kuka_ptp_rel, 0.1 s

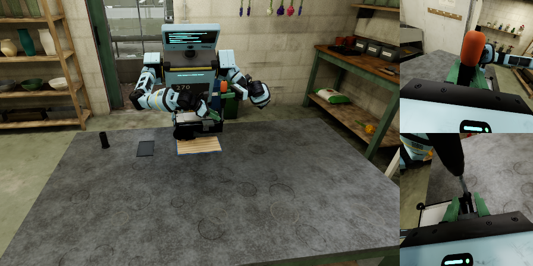R joints 106 15 -69 81 -77 56 -34, 559 110 990, 0 83 -56, 100 0 0, 36. L joints 77 39 -24 103 -66 52 -40, 562 127 1117, 26 -97 0, -97 -26 0, 29. Torso joints 374. Base. Camera 1647 -105 1593, -84 9 -54, 11 99 0

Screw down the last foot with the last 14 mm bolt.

R: PTP_REL {A1 -0.17, A2 -0.64, A3 -0.21, A4 -0.58, A5 -0.26, A6 -0.31, A7 -0.13}
L: GRIP(0.5)
